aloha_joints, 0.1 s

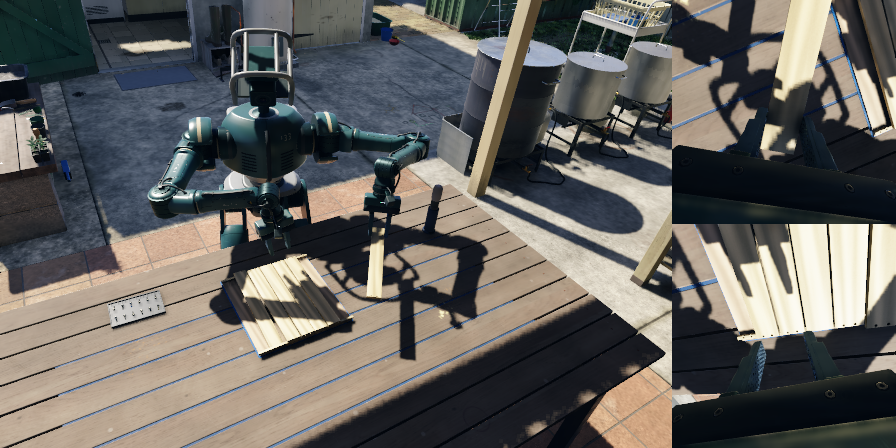R joints 86 21 -82 101 92 -90 63, 409 0 97, -4 14 -99, 29 -95 -15, 47. L joints 93 72 -80 115 89 -86 25, 449 307 153, 28 -10 -95, -32 -95 0, 39. Torso joints 264. Base. Camera 1575 -143 1104, -76 21 -61, 22 97 6
[1.621, 1.251, -1.388, 2.009, 1.556, -1.500, 0.430, 0.36, 1.508, 0.359, -1.426, 1.761, 1.606, -1.567, 1.107, 0.42, 0.264, 0.000, 0.000, 0.000]

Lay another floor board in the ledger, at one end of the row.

[1.613, 1.224, -1.384, 1.990, 1.576, -1.502, 0.332, 0.26, 1.523, 0.363, -1.421, 1.770, 1.612, -1.592, 0.995, 0.46, 0.264, 0.000, 0.000, 0.000]
